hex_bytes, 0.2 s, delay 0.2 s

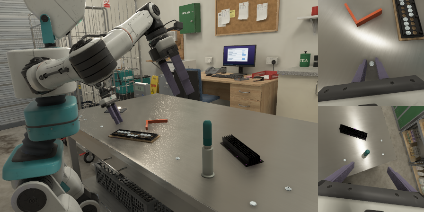R 65 151 778, 36 92 -11, 23 -21 -95, 128. L -279 456 1467, 39 91 -15, -36 0 -93, 32. Base. Camera 472, -1 25 97, 100 6 0

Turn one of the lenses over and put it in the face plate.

800800800800800800000800800800800800800D2E800800800
